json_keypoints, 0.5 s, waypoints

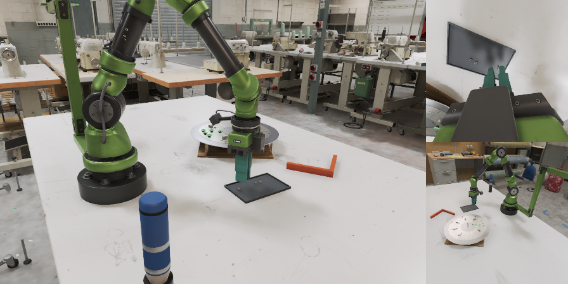R 272 -194 48, 0 0 -100, -86 -52 0, 12. Camera -172 -743 401, 51 79 -35, 84 -54 1
{"arm": {"points": [272.2, -193.7, 167.8, 286.2, -185.2, 47.8, 258.6, -201.8, 47.7]}}

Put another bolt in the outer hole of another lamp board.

{"arm": {"points": [271.4, -196.1, 135.1, 284.2, -187.0, 15.1, 257.8, -205.2, 15.2]}}
